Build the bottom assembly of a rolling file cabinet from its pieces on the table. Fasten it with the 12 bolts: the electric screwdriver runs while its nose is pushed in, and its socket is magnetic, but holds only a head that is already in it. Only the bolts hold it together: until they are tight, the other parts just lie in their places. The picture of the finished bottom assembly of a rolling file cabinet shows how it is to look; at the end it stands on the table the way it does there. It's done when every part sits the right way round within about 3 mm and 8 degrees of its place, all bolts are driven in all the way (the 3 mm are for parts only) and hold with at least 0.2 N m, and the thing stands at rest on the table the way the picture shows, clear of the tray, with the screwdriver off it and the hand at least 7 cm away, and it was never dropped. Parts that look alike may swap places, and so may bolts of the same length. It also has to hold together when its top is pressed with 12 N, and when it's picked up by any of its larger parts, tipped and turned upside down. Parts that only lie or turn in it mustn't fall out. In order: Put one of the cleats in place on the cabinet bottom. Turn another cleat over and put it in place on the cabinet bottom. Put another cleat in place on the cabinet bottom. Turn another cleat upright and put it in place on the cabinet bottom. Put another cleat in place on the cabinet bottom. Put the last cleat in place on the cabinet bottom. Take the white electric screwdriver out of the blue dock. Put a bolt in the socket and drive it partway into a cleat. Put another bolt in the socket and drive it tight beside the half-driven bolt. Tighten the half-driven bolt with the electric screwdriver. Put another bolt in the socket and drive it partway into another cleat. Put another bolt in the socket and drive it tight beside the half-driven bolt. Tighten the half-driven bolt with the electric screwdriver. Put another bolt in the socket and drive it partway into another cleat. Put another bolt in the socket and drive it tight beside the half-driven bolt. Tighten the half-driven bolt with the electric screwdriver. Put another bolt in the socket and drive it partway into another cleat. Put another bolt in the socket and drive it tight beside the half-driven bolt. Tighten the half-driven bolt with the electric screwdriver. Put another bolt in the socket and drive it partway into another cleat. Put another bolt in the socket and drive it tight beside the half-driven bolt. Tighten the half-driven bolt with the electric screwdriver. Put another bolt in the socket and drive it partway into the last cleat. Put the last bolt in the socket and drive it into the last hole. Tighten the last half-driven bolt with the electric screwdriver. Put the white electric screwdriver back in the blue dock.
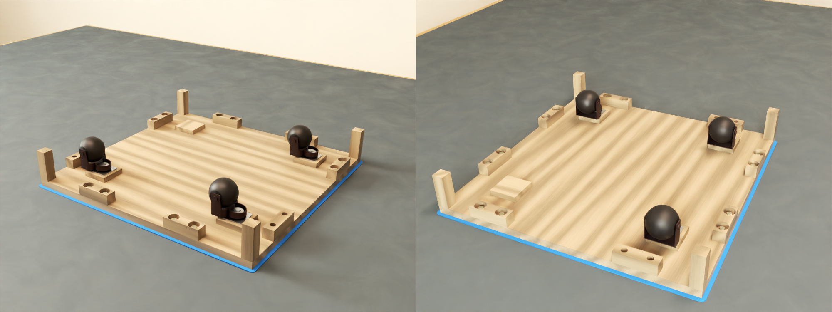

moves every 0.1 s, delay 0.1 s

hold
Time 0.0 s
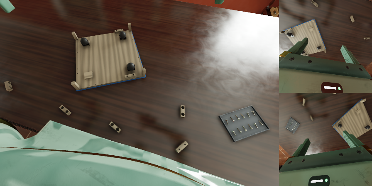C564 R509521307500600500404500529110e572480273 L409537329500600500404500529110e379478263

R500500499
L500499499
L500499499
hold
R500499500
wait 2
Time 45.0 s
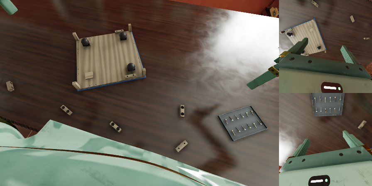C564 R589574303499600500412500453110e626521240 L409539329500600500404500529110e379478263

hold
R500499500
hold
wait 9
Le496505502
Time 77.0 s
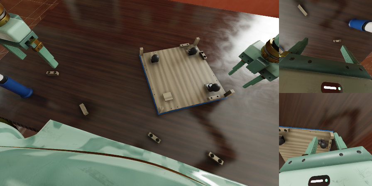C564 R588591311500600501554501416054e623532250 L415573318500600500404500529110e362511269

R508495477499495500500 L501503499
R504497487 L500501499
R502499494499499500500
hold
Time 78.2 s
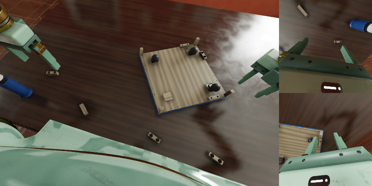C564 R591589302500600500560500420054e627531240 L415575318500600500404500529110e362512269

R500482498 L499483500501500500500e506460496
R500475499501500500500e495486496 L499475499e507451497
R500472499e494485495 L499471499e507448498
R500470499e493478496 L500469500e508446499
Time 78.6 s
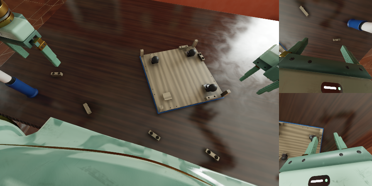C564 R592587305500600501560501420054e627533242 L416573321500600500404500529110e366505271

R500469500e493474496 L500469500e508446501
R500471500e492476497 L500471500e507449502
R500476500e492480497 L500476500e507454504
R500483500499500500500e493486498 L500482500e506461506
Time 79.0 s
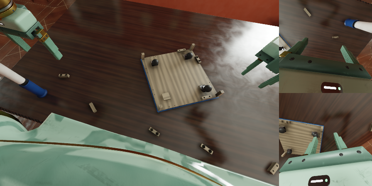C564 R593585310500600501560501420054e626533245 L417571326500600500404500529110e372493275

R500491500 L500490500e505471506
R500498500e496499499 L500497500500500500500
hold
hold
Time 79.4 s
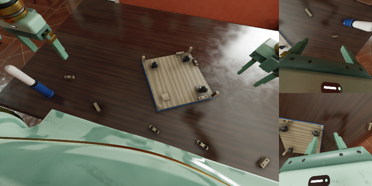C564 R594590313500600500560500420054e625537248 L418576329500600500404500529110e376489280

L500498500
hold
hold
hold
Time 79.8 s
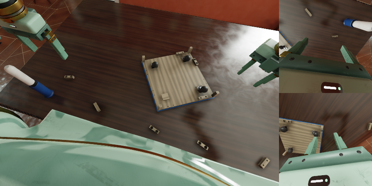C564 R594590313500600500560500420054e625538248 L418575329500600500404500529110e376489280

hold
R501501497
R503503492
R506508484
R509513475
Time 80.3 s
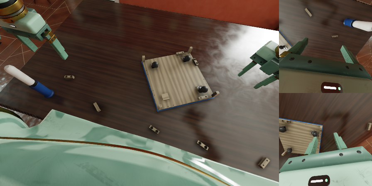C564 R595591311500600500560500420054e626538246 L418575329500600500404500529110e376489279

R511518466
R512521460
R514522456500500500474
R517521454
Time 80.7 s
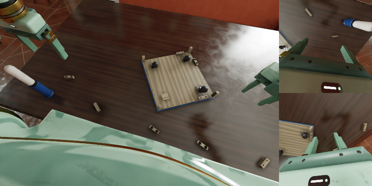C564 R600599296500600500560500420054e629540233 L418575329500600500404500529110e376489279

R517521454
R516523455
R516524457
R516523457
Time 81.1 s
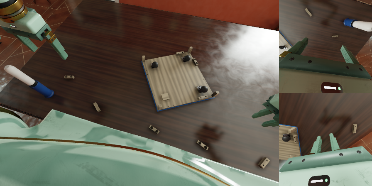C564 R607609277500600501560500420028e631537213 L418575329500600500404500529110e376489279

R517522456
R516521455
R516521457
R515520459
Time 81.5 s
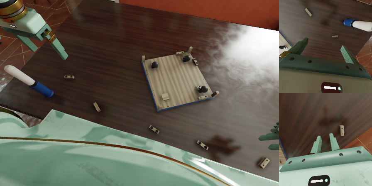C564 R614619258500600500560500420028e628531198 L418575329500600500404500529110e376489280

R513517464
R511513472
R507509482
R504506490
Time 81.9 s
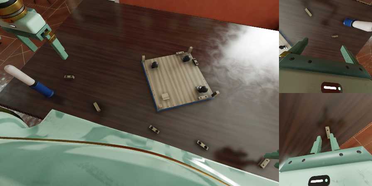C564 R619626245500600500560500420028e625525190 L418575329500600500404500529110e376489280

R501503495
R500501498500501501500
hold
R500499500500500500500
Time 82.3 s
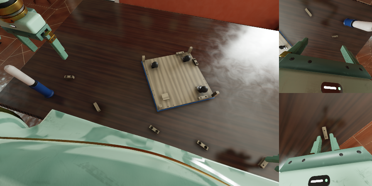C564 R620627243500600500559501419028e625524189 L418575329500600500404500529110e376489279

hold
hold
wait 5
R500503500
R499510500
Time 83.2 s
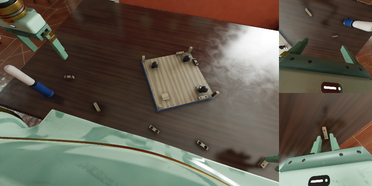C564 R620627243500600500559500420028e625524189 L418575329500600500404500529110e376489279

R499515500500501500500
R500515500
R501514500
R501513500
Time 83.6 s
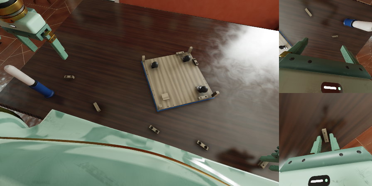C564 R620633243500600500559500419028e626527192 L418575329500600500404500529110e376489279

R501510500
R500505500
hold
hold
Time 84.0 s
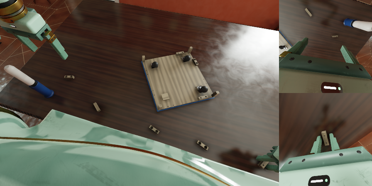C564 R620637243500600500559500419028e627529194 L418575329500600500404500529110e376489279

hold
R500499500500500500472
hold
hold
hold
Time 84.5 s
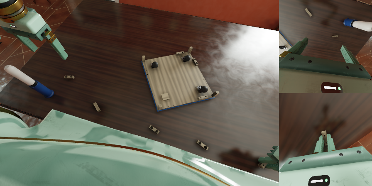C564 R620636243500600500559500419012e627529194 L418575329500600500404500529110e376489279

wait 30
R500499499 L500500499500500499500
R500493499 L503500498499502498500
R500484500 L506501495499504496500
R501470501e493488483 L511502492498506494500
R502459501 L516502489498509491500
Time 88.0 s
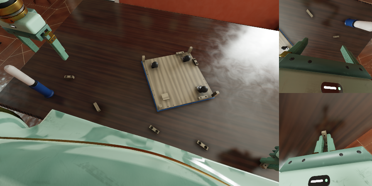C564 R620633243500600500559500419012e626527192 L420575328503600499405503532110e375490279

R499451499 L522504485498512488500
R497447497 L526505483498514486500
R498446497e484480476 L528505484498515484500
R499446498 L529505485499515483500
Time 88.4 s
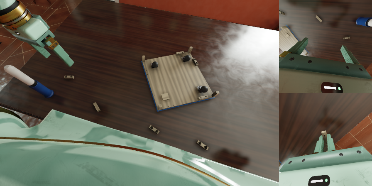C564 R620613243500600501559500419012e621518182 L428577322518598494413519546110e370498278

R499446501 L530506487500515483500
R498446502 L530507488501515483460
R498445504e489488490 L530507488502514482460
R497446506500500502500 L529507488503514482468
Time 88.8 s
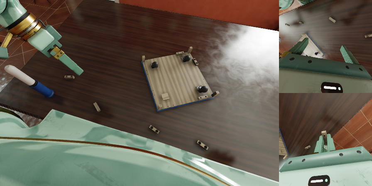C564 R620591243500600501559500419012e615511175 L441580317540591487433538564093e365512279

R494452513501498505500 L530508490504514481500
R490459524502497508500 L531509492504514481500
R484473537503496511500 L532509495505513481500
R480487547504494513500 L533508497506512481500
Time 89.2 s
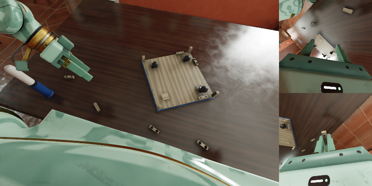C564 R617570248495600502560505420012e614507176 L454583312560578481461549578070e364524281

R477497550506494514500 L533508499507510480500
R476500550506495514500 L533510499507510480500
R476500550506495513500 L533511499508509480500
R476500551507494513500 L534511500509509480500
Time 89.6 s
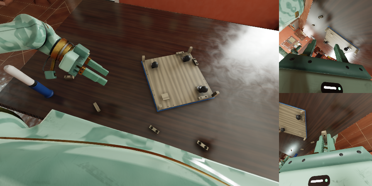C564 R608567268476597507564522426012e625518192 L468587311576560476489549587061e366542285

R474500550508494514500 L534510502509507480500
R472499548508495514500e505538546 L534510503509506480500
R470498545508495514500 L535510504510506480500
R468498543509495514500 L536510505510505481500
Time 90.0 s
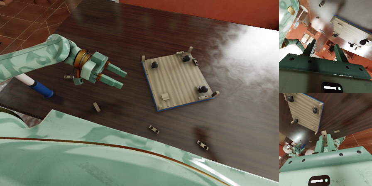C564 R597567289456589513564541435012e631537213 L483591312588538473513537592061e374564287

R464499540510494516500 L535510507510503481500
R460500537510494517500 L533510508510502481500
R456500534511495517500 L531509508510502483500
R454500531512496517500 L528508508508501485500
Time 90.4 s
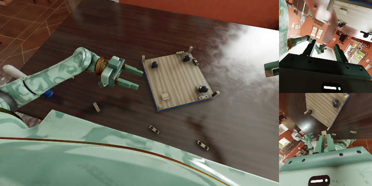C564 R582566306436575518557562447012e628549229 L498595315594516471527517595061e390584285

R452500524513496518500 L522506506506500489500
R449500517514496518500 L516504504505500492500
R448500508514496517500 L510501503503500495500
R447499502513497517500 L505500502
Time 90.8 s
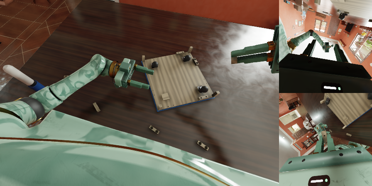C564 R561566317418552525542583464012e621563237 L508598317595502470530502595061e403594283

R446499497513497517500 L502500500501499499500
R445499495513498517500e464543497
R446502495513499516500
R450507497513499515500
